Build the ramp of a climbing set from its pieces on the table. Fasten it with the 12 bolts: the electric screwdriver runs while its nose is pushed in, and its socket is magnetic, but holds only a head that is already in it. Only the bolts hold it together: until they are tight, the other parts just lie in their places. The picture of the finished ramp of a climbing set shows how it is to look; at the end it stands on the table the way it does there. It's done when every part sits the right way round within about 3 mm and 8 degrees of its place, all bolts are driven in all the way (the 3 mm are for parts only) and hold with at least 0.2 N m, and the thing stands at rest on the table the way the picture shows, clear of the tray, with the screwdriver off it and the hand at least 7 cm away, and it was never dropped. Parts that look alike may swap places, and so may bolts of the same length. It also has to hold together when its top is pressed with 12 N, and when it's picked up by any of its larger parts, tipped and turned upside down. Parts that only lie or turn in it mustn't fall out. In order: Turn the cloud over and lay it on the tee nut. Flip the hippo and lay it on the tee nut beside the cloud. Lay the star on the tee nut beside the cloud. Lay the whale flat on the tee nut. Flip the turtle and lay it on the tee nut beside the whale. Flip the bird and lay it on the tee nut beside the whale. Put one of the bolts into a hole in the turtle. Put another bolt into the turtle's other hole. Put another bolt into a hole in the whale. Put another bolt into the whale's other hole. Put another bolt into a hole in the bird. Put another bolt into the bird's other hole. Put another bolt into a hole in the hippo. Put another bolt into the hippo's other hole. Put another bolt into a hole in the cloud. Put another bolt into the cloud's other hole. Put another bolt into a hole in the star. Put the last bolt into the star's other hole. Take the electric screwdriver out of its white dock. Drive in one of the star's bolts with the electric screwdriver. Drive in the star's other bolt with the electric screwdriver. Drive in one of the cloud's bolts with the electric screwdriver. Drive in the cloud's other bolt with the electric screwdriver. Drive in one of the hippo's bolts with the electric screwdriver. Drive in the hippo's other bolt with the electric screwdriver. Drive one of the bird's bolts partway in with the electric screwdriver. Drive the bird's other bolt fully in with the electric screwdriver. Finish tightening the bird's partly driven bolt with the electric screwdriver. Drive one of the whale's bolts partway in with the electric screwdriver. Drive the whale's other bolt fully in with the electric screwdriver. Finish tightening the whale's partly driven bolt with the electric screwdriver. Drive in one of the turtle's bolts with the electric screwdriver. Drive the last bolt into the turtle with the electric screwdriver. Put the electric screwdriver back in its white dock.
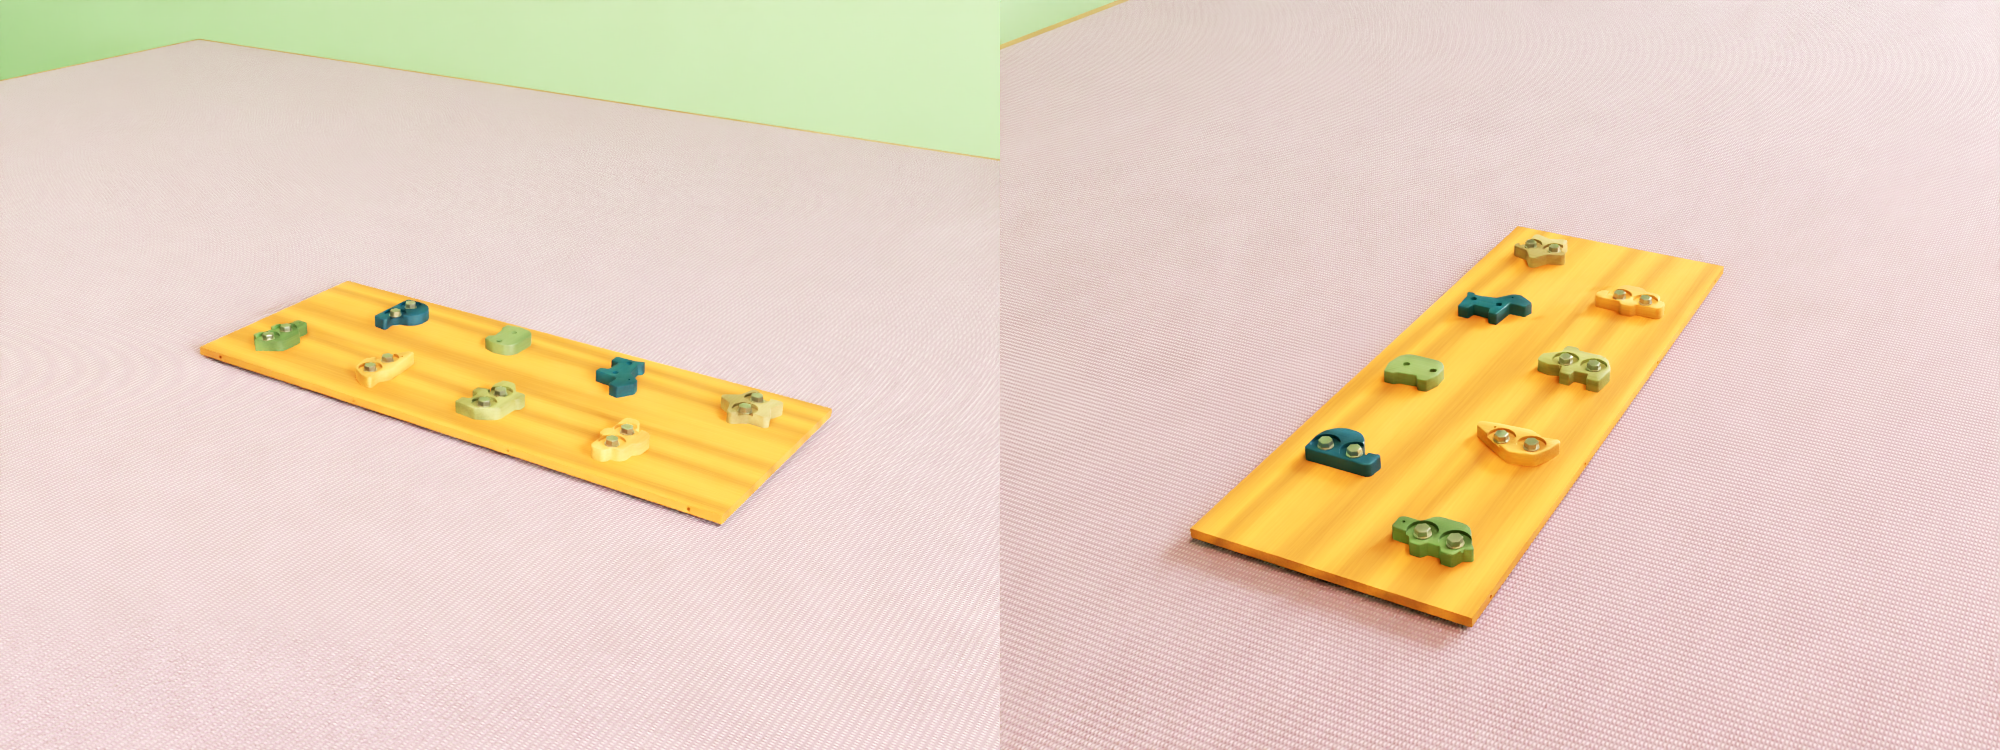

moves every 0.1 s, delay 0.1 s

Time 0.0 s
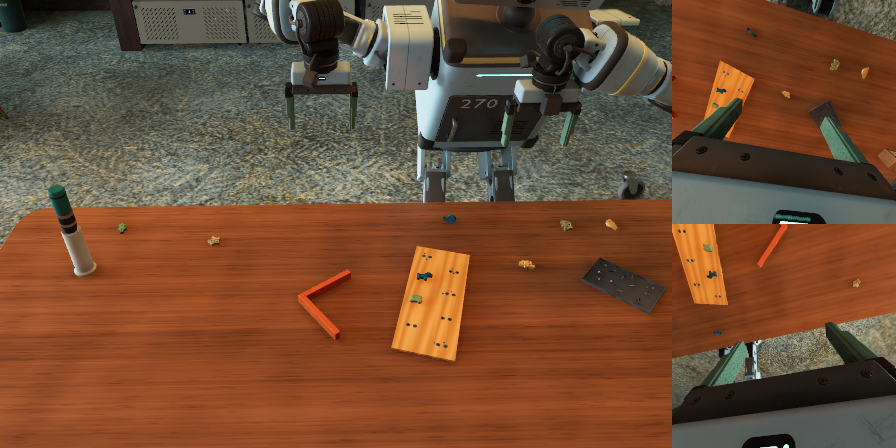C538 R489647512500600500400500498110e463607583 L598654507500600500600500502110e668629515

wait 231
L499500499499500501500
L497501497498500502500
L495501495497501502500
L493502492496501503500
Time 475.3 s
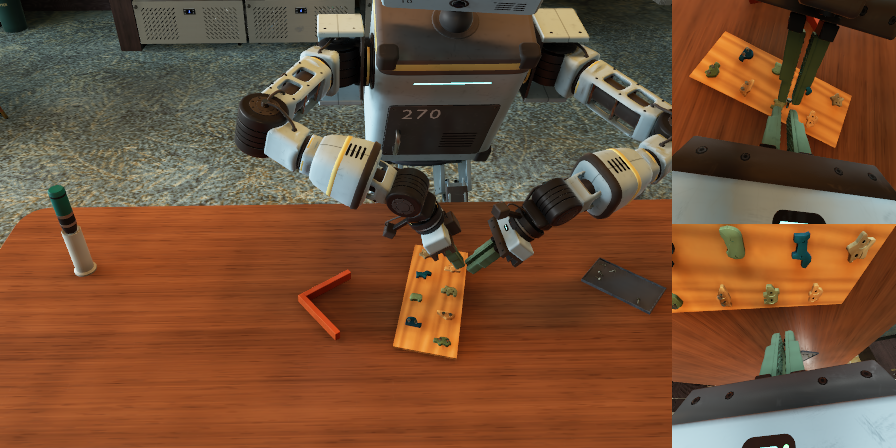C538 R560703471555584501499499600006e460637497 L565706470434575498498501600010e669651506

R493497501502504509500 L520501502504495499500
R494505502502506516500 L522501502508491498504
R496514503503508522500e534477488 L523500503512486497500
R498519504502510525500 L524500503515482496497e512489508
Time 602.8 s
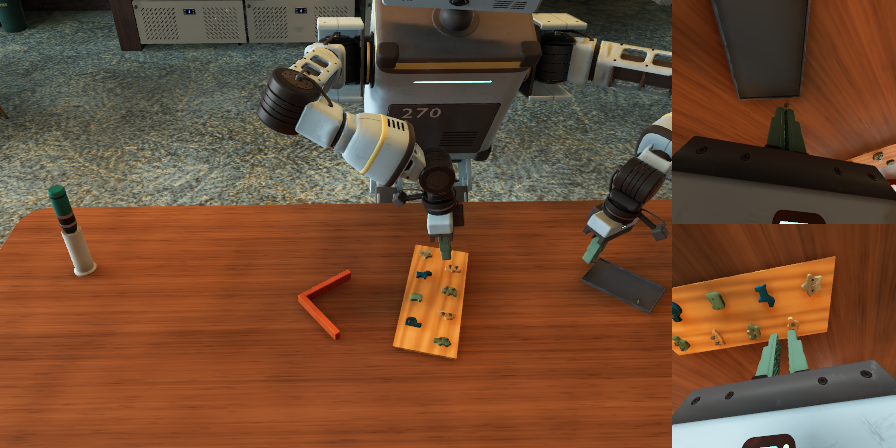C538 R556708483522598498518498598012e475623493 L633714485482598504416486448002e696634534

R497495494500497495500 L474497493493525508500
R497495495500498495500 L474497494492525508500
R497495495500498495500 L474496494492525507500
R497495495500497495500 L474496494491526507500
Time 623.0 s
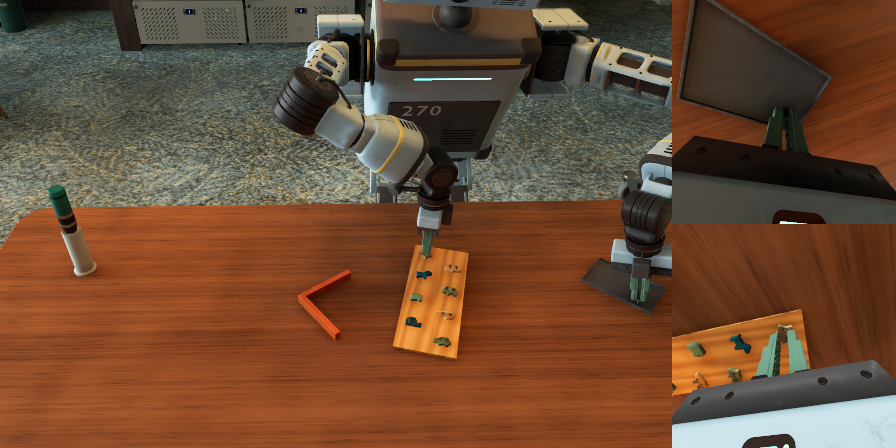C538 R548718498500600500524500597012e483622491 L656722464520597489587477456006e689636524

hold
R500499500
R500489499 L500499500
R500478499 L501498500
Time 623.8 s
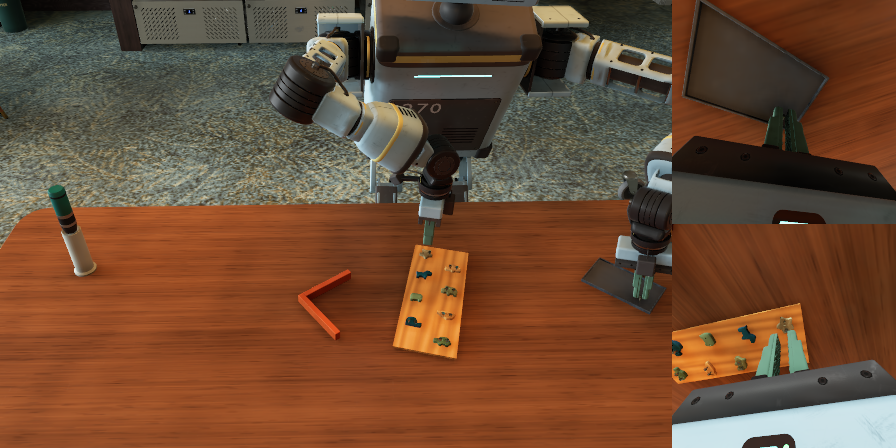C538 R548712498500600500524500597012e481617493 L657722465515599492588483455000e690635525

L507501506505500511500
L506504506505500508500
R500500500 L497498497498500496500
hold
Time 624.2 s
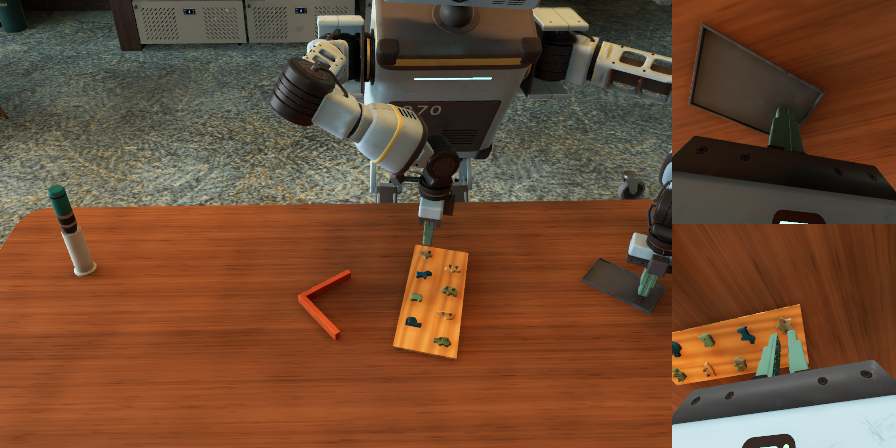C538 R548711498500600500524500597012e481618492 L660722467503600499589497455000e693637530

hold
hold
hold
hold
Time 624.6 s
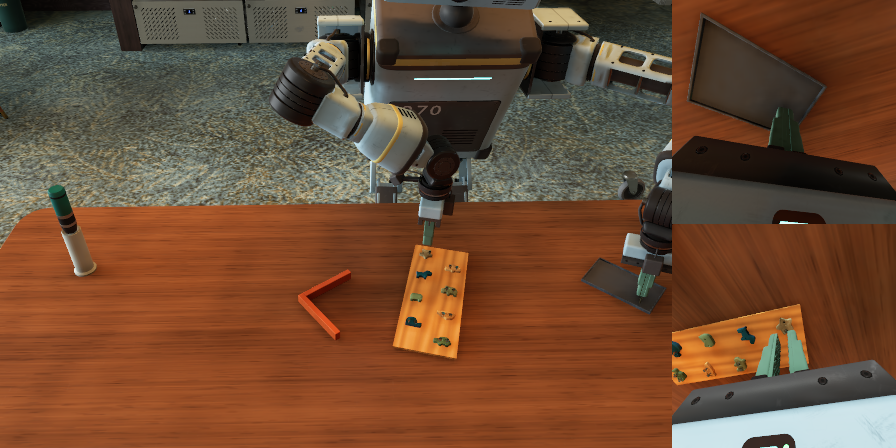C538 R548711498500600500524500597012e481618492 L658721466508600495589491455000e692637528

hold
L500501500500500501500
L502502502501500503500
R500500501 L504503503502500504500
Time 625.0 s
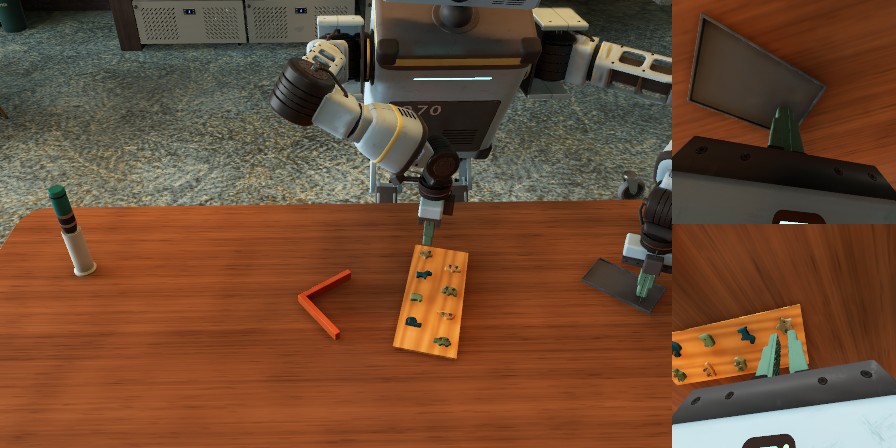C538 R548711498500600500524500597012e481618492 L658722466507600496589492455000e693637528

L504504503503500505500
R500501501 L504503503503500505500e501498502
L502502502
L501501501500500501511
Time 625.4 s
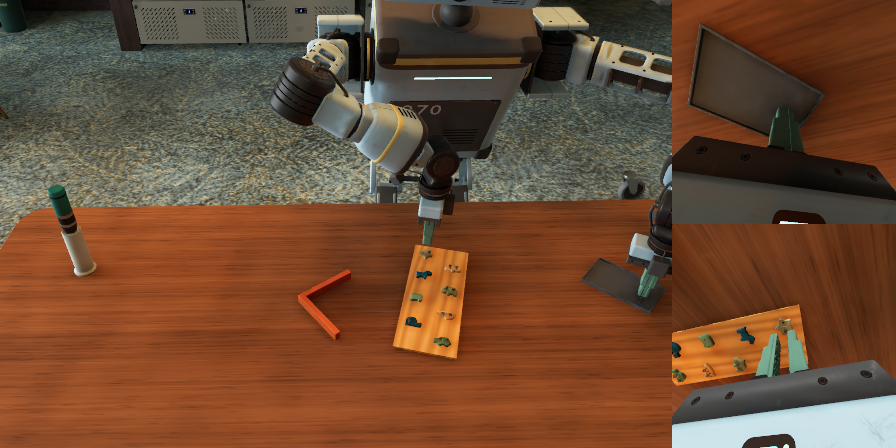C538 R548711498500600500524500597012e481618492 L660723467500600500589500454000e693637530

L500501501e500497499
hold
hold
hold
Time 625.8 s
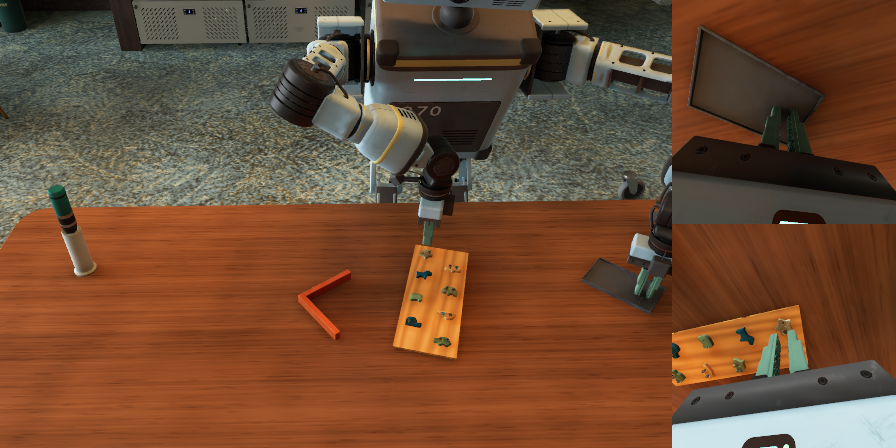C538 R548711498500600500524500597012e481618492 L660723468500600500589500454011e693636530

L500499500
L499497499499498500500
L498493496495495501500
L498491493492492502505
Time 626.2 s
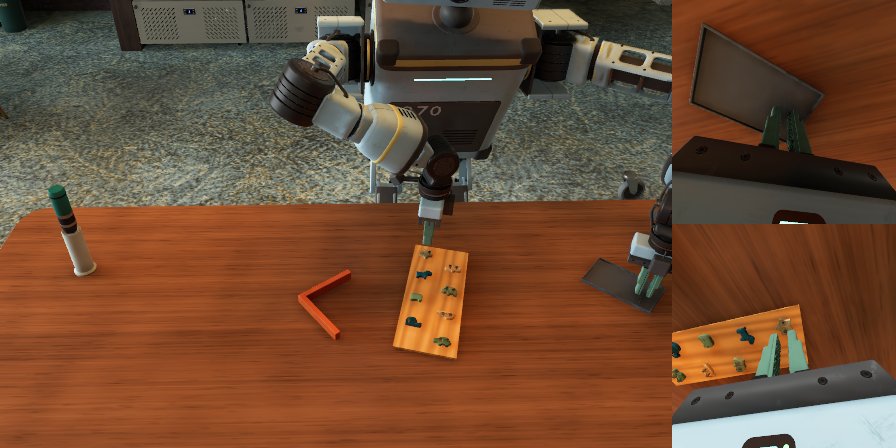C538 R548711498500600500524500597012e481618492 L660722467500600499589500455011e694636530

L497491491488488504500
L497491490487486505500
L498493493489489505497
L499496495493493503500
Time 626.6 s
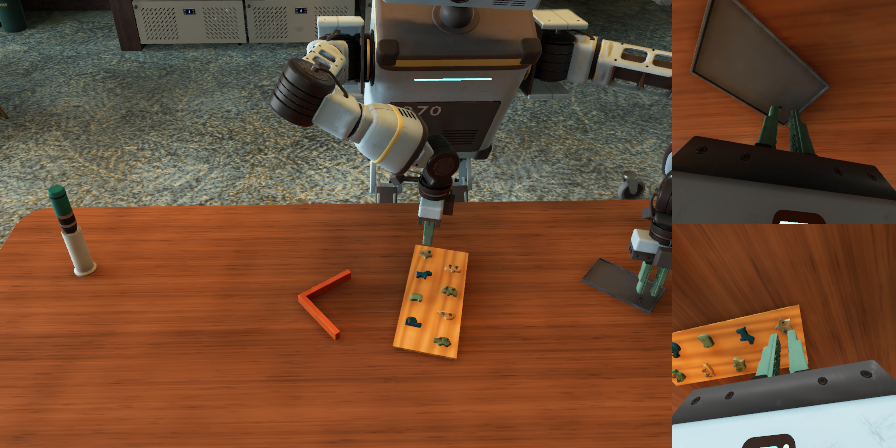C538 R548711498500600500524500597012e481618492 L658718463495598481596499473016e697635535

L499499498497496501500
hold
hold
hold
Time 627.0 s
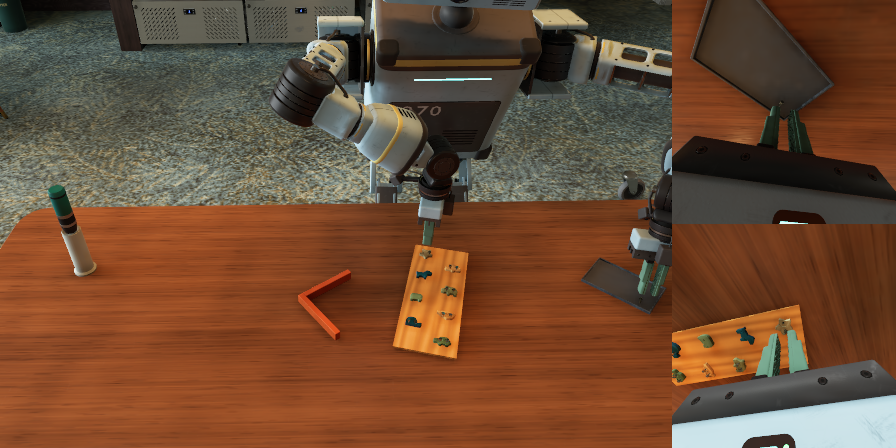C538 R548711498500600500524500597012e481618492 L658717463495597476598500478013e698636537

hold
hold
hold
hold
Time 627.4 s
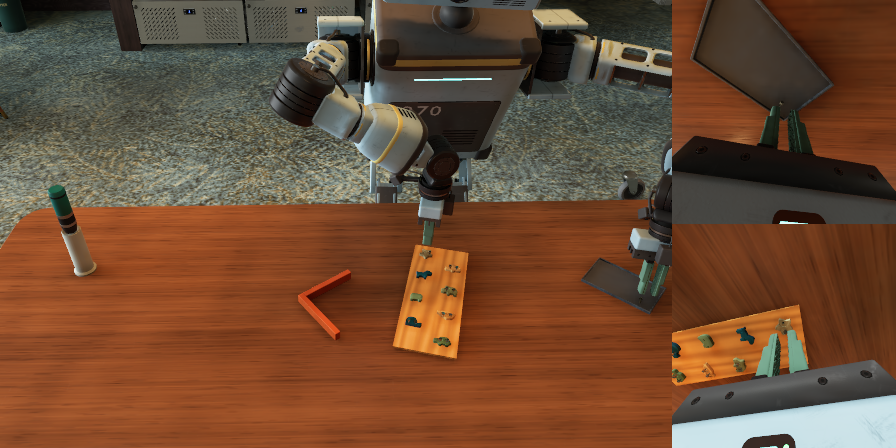C538 R548711498500600500524500597012e481618492 L658717463495597476597500478013e698636537

hold
hold
hold
hold
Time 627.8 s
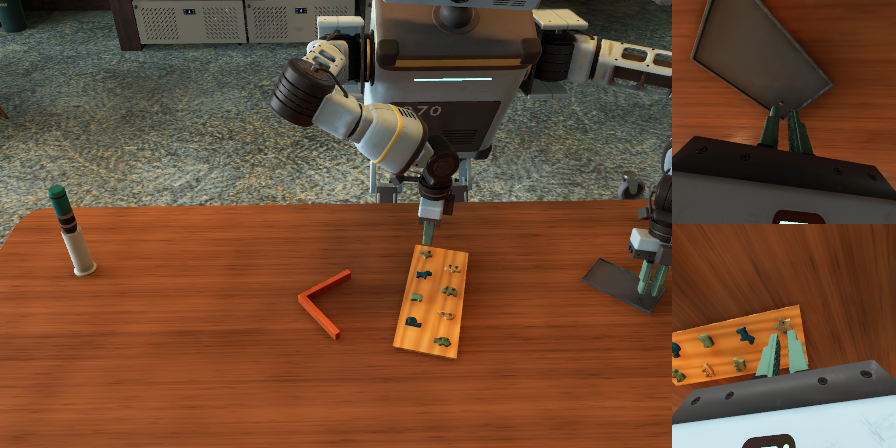C538 R548711498500600500524500597012e481618492 L658717463495597476597500478013e698636537

hold
hold
hold
hold
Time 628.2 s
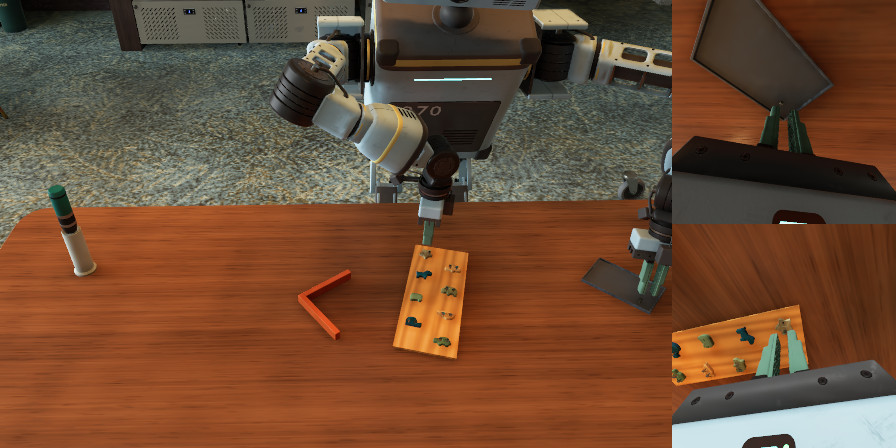C538 R548711498500600500524500597012e481618492 L658717463495597476597500478013e698636537

hold
hold
hold
hold
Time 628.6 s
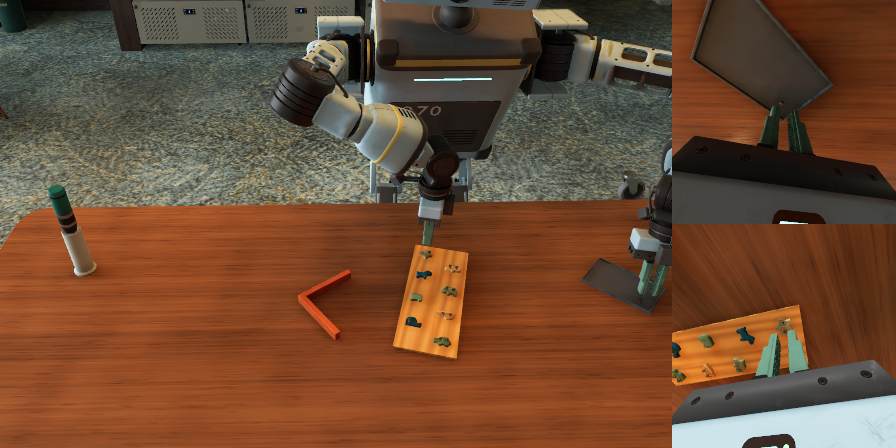C538 R548711498500600500524500597012e481618492 L658717463495597476597500478013e698636537

hold
hold
hold
hold
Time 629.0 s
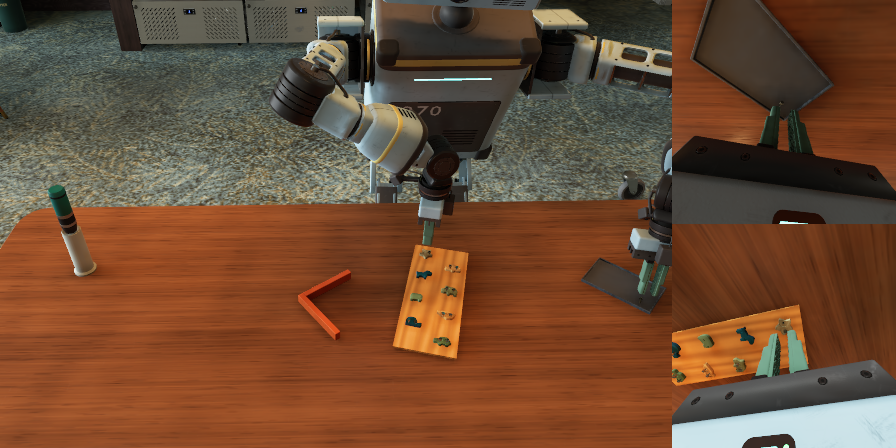C538 R548711498500600500524500597012e481618492 L658717463495597476597500478013e698636537

hold
hold
hold
hold
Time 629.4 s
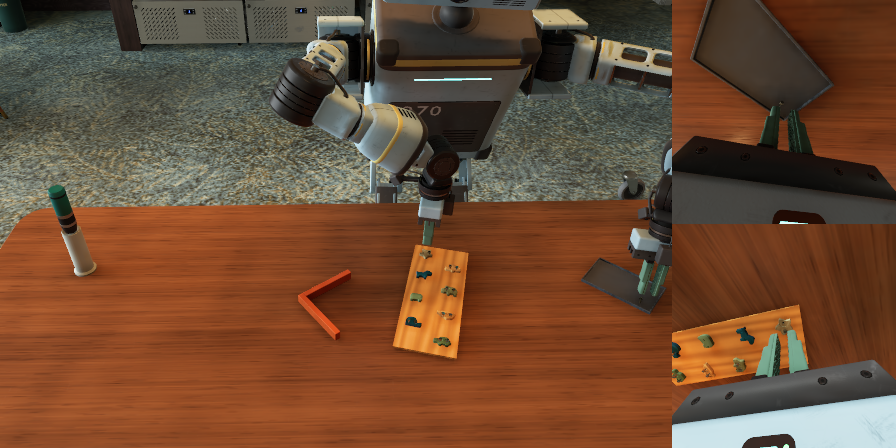C538 R548711498500600500524500597012e481618492 L658717463495597476597500478013e698636537

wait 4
L500500500500499501500
L500501500502496501500
L500502501504491501500
L499503501507484502500
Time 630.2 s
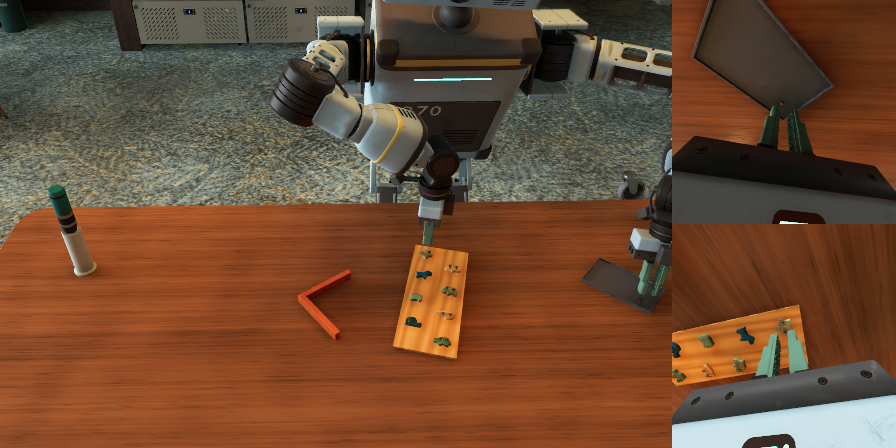C538 R548711498500600500524500597012e481618492 L658718463495597477598501480013e698636537

L499503501509479502500
L498503501509477501500
L498504501509476501500e491497484
L499505501509477500500
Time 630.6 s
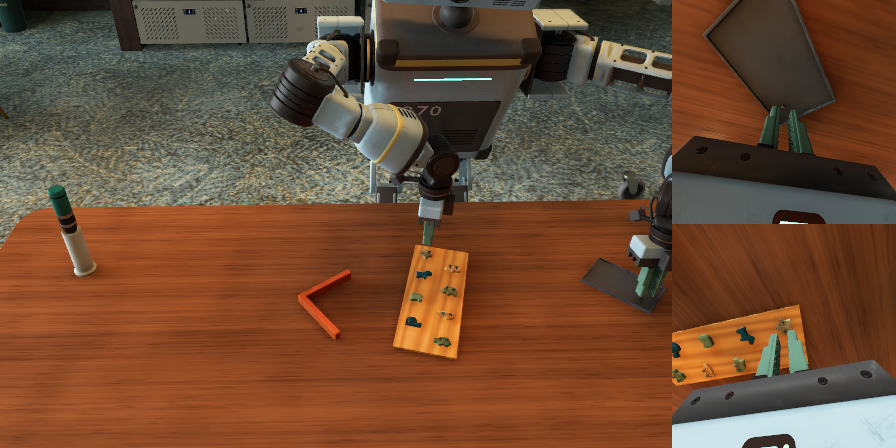C538 R548711498500600500524500597012e481618492 L658719463497599488600504509013e695636532

L500505501508480499500
L500507501505487499500
L500508501503493500500
L500506501
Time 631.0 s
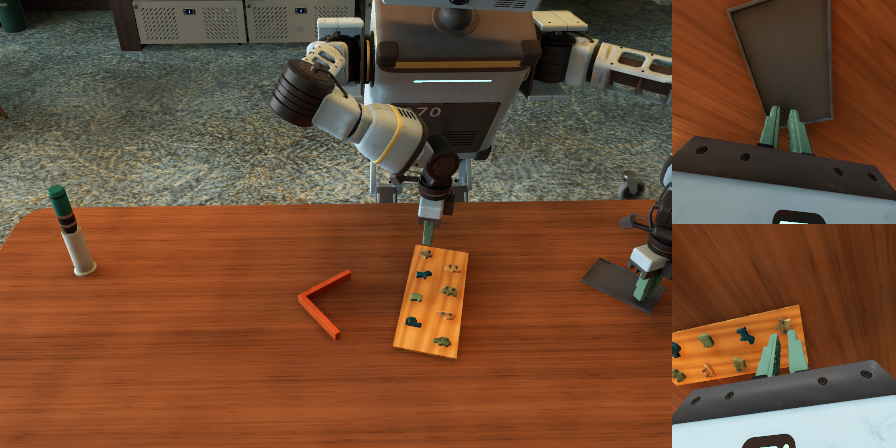C538 R548711498500600500524500597012e481618492 L657721464500600498593501537013e691636527

L499504500
hold
L500504500
hold
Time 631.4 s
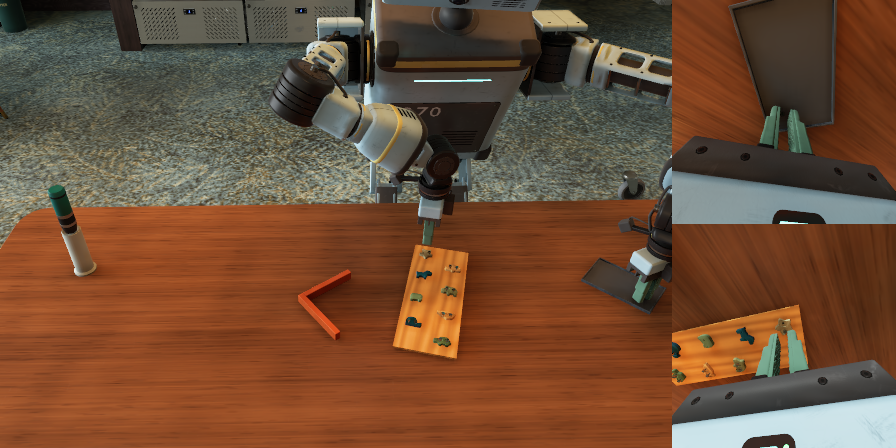C538 R548711498500600500524500597012e481618492 L657722464500600499592500540013e691637526

hold
hold
hold
hold
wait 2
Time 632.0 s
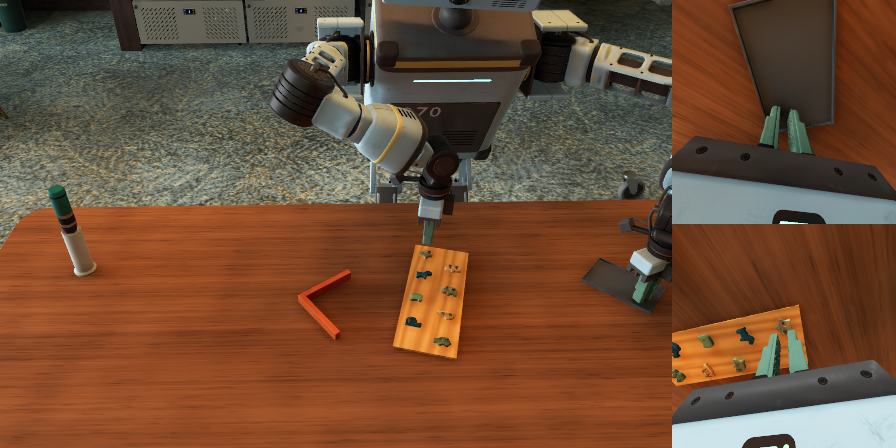C538 R548711498500600500524500597012e481618492 L657722464500600499592501540013e691637526

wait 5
L500503500
L500501500
L500496498499500499500
L501490495496500498500
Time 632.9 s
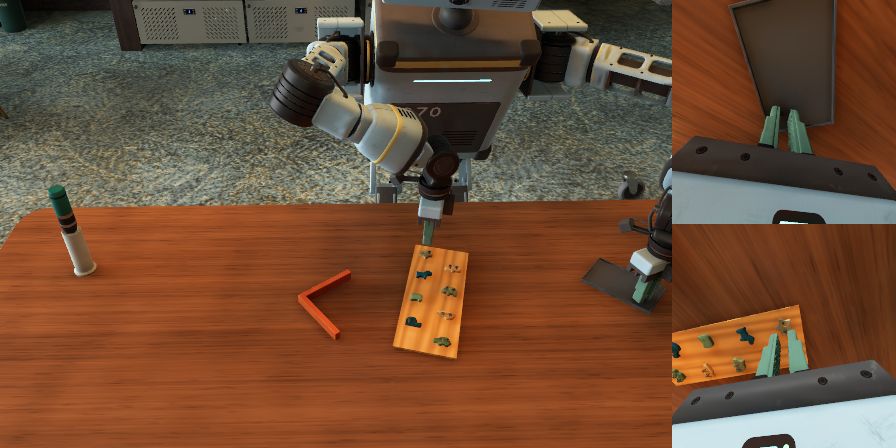C538 R548711498500600500524500597012e481618492 L657722464500600500592500540013e691637526

L503488493495500498500
L504489492495500498500
L503493494496501498500
hold
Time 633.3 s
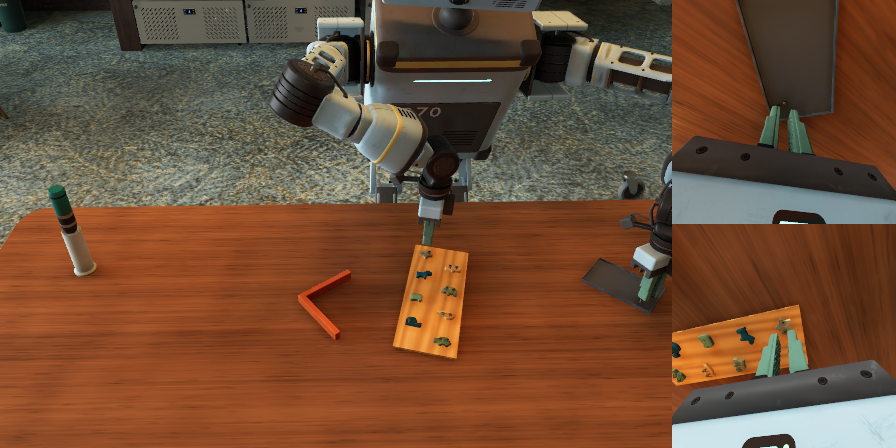C538 R548711498500600500524500597012e481618492 L658718461503600493592500540013e692635527

L500500499
hold
hold
hold
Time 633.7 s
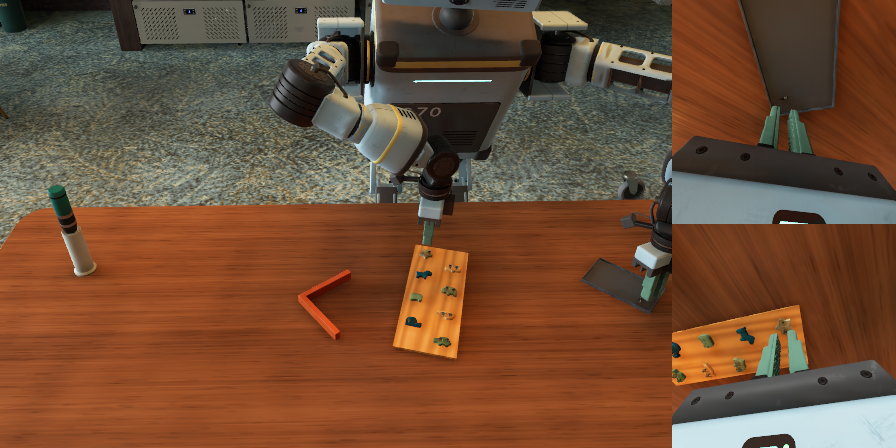C538 R548711498500600500524500597012e481618492 L659717460503600492592500539013e692635527

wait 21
L500501500499502500500
L500501500499506500500
L499502500498513501500
L497502499496520501500
L496502499494524500500
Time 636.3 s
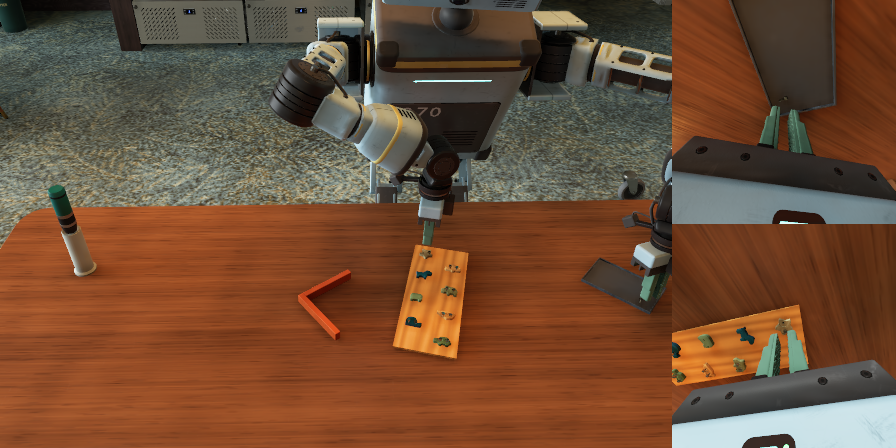C538 R548711498500600500524500597012e481618492 L658718460502599490595501530013e693635528

L496502500494526500500e505499509
L497503500494526500500
L497504500494524499500
L497507500495519499500
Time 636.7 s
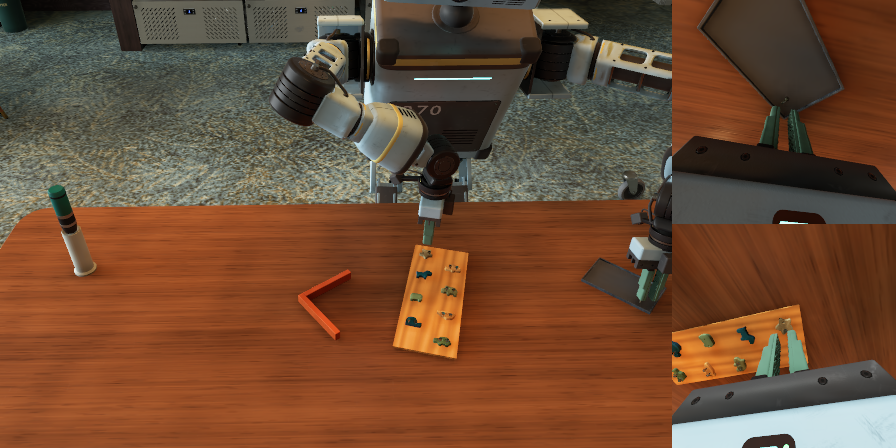C538 R548711498500600500524500597012e481618492 L657719460496598481600502492013e695635532

L498506499496512499500
L499507500498506500500
L500506500
L500504500
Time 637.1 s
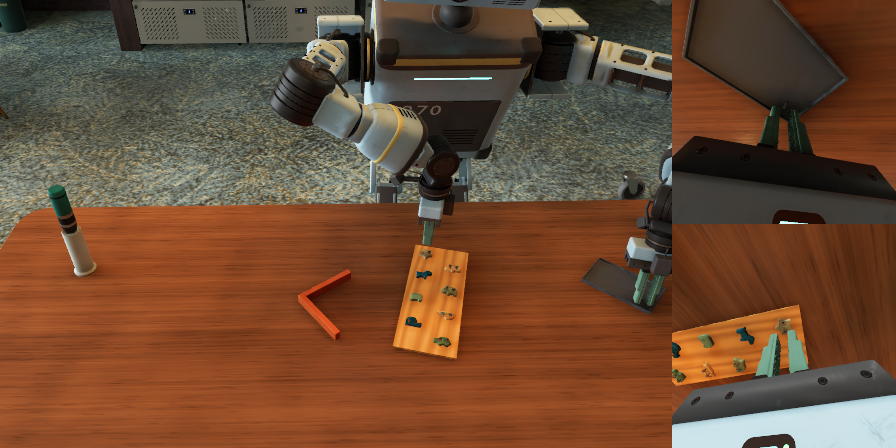C538 R548711498500600500524500597012e481618492 L656721460493597477596500472013e696637533

L500502500
hold
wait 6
L500501500500500499497
hold
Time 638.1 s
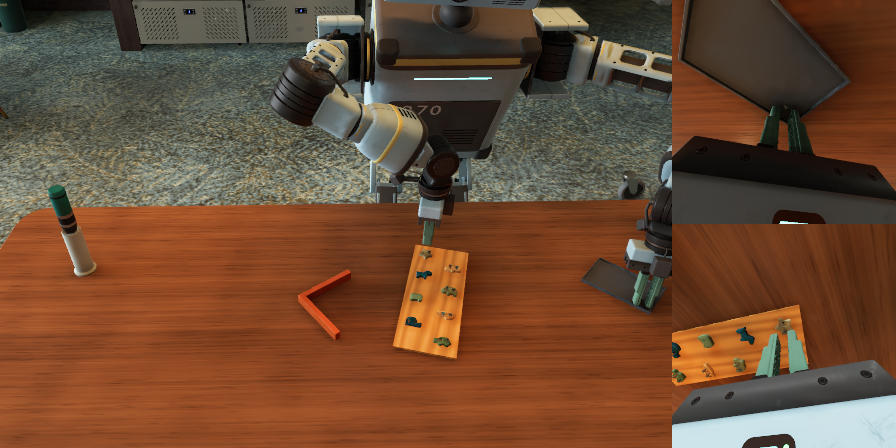C538 R548711498500600500524500597012e481618492 L656723460493597476596500472013e696637533

L501501500500500500497
hold
L501501499500500500497
hold
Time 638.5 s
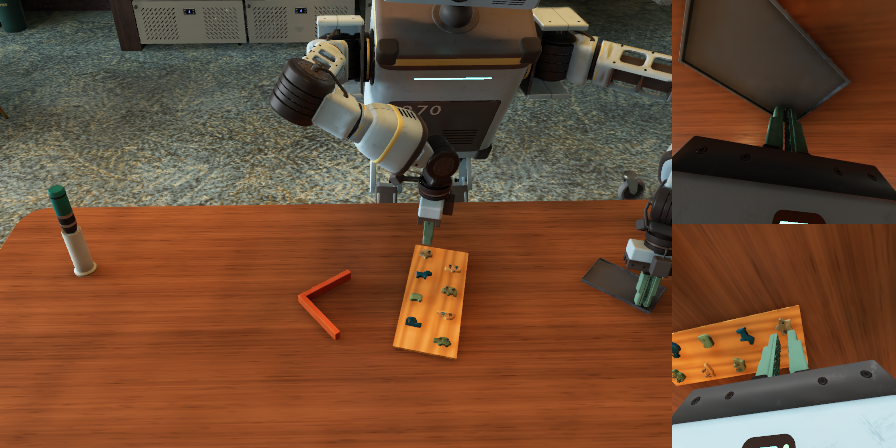C538 R548711498500600500524500597012e481618492 L656723460493597476596500472005e696637533

hold
hold
hold
L500501500500500500507
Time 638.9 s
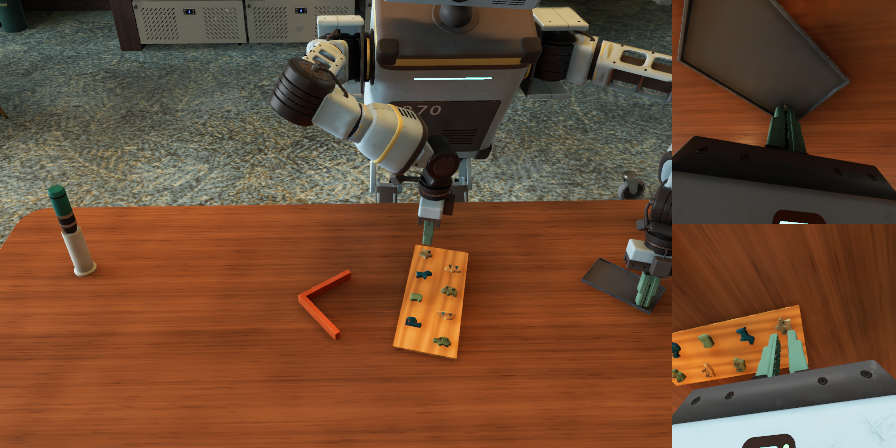C538 R548711498500600500524500597012e481618492 L656723460493597476596500472002e696637533

hold
hold
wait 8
L500500500500500500490
R500499499 L500497500
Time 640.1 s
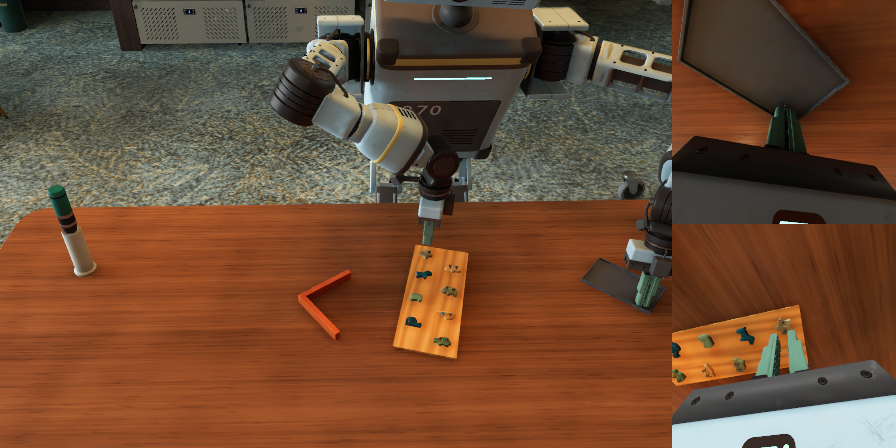C538 R548711498500600500524500597012e481618492 L656723460493597476596500472002e696637533

R501498497500500498500 L500493500
R501497494500499496500 L497488500500498501500
R500495491500497495500 L493484500501495503500
R500494490500497494500 L483485501503490506500
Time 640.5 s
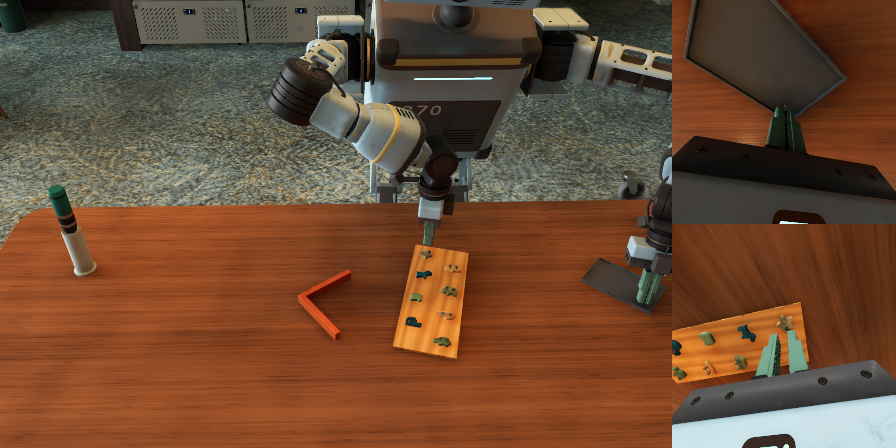C538 R548711497503600500523499597012e479618493 L656720460493597476596501473002e696637534

R501493489500497493500 L473488502504484510500e497495494
R501494489500497493500 L466492504505480512500
R500494488500497493500 L463494506507478513500
R501494488500497492500 L460495505508477514500
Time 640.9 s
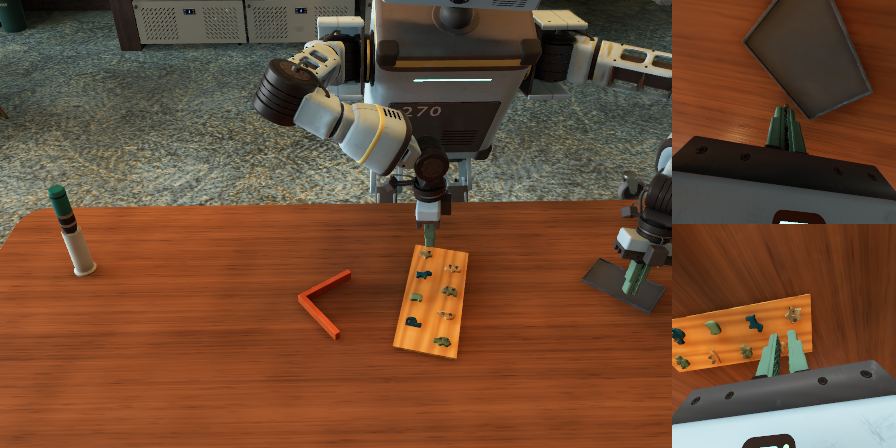C538 R548708493511599500519498598012e472619495 L647715461486597479599512491002e695635532

R502495488499497493500 L459497505508477514500
R502494488499497493500 L459497505509477513500e491500487
R502494488500497493500 L460495506510477513500
R501494488500497492500 L459495506511477513500
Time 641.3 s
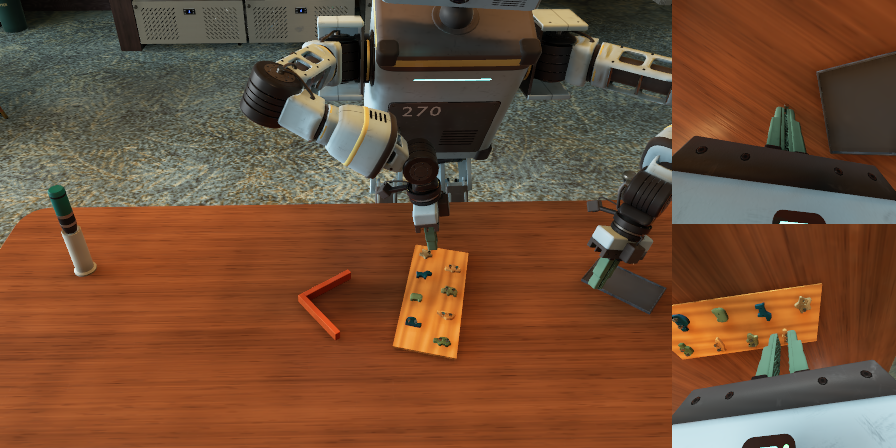C538 R549705487523597500513497599012e466621496 L628713464472595484589532532002e692636527

R501495489499497493500 L460496506512477513500
R501493488499497493500 L461495504512477512500
R502493489499497493500 L462496504513478512500e488502486
R501494488499497493500 L462497504514479512500
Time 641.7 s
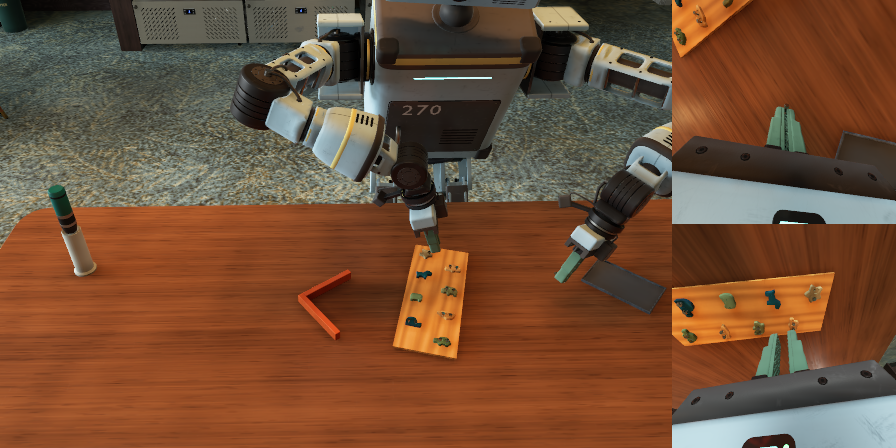C538 R549702482534594501508497600012e460623498 L610711466459591489565538566002e687637521

R501494488499497493500 L461495504515479512500
R500494489499497493500 L461495505516479511500
R501492489498497492500 L460494505516479510500e485502485
R501493488499497492500 L460495506517480510500
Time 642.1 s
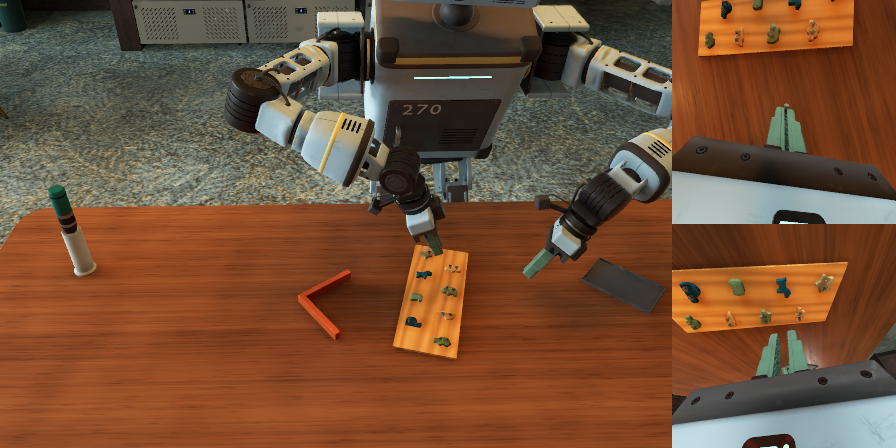C538 R550700477543590501503498600012e456626500 L593709468447585494534528590002e681639515

R502493489499497493500 L461495507517481510500
R506496491499498495500 L464495505515484509500
R511500494499499496500 L468497503511488506500e484501487
R516505497e511503493 L473498501507493504500
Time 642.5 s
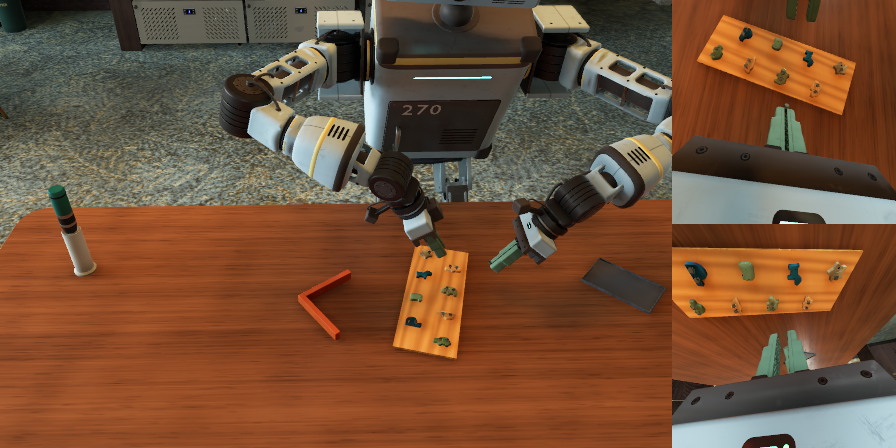C538 R551697472552585501499500600012e454630501 L576707471437578498505507600002e674641509

R519507499500500499500 L477499499503497502500
R517506499 L483500499
R512505500 L489500499
R506503500 L494501500
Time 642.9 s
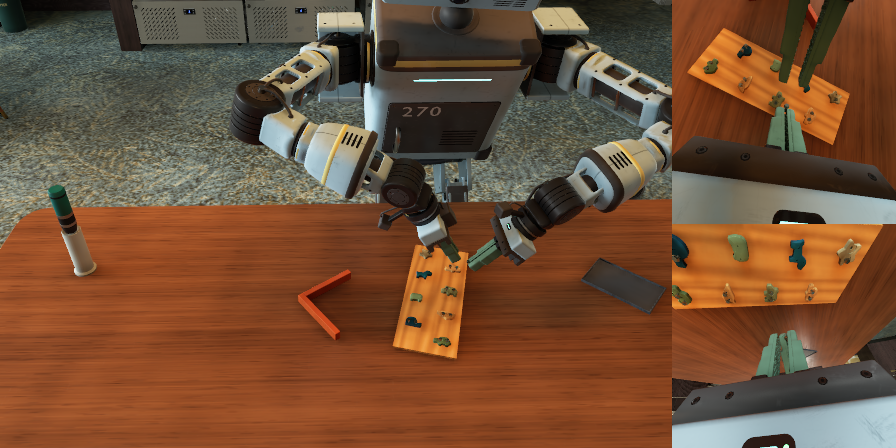C538 R558699471554584501498500600012e459631498 L566706471434575499498500600002e668641504

R502501500
hold
hold
hold
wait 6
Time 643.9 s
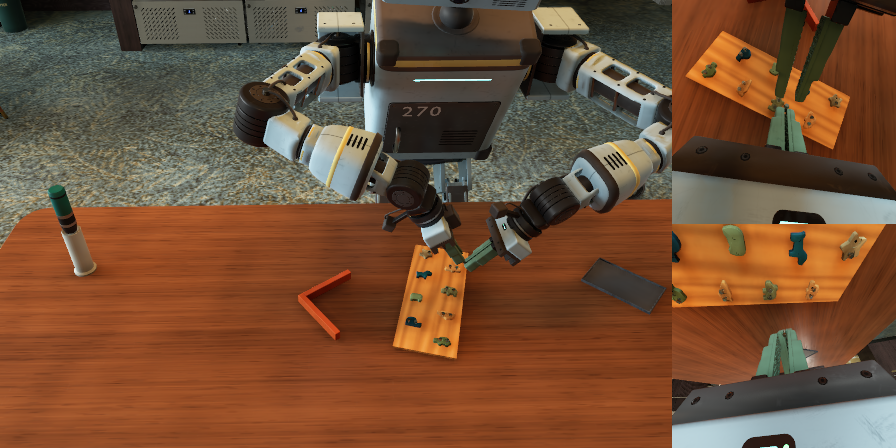C538 R560700471554584501498500600012e461632497 L564706471434575498498500600002e667641504

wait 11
R501502500
R502505501500500499500
R503507501
R503508500
R502507500
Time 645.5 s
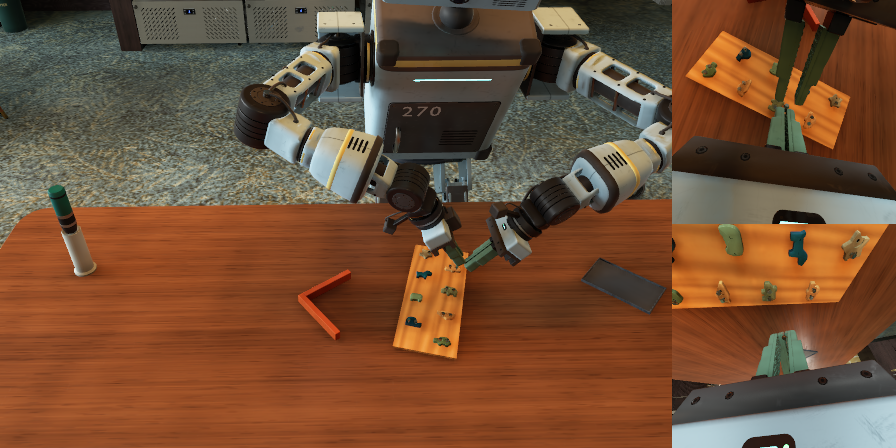C538 R560702471555584501498500600012e461633497 L564706471434575498498500600002e667641504

R501504500
R501502500
hold
R500500500
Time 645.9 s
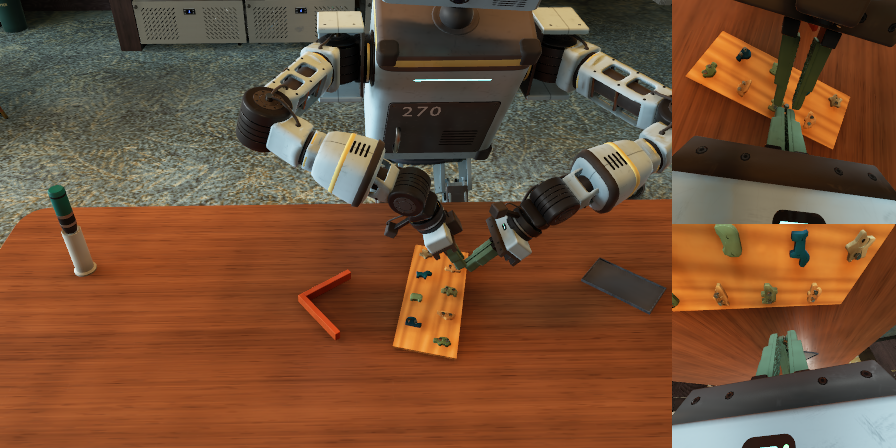C538 R561704471555584501499500600012e462634497 L564706471434575498498500600002e667641504

hold
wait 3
R500500500500499500488
hold
hold
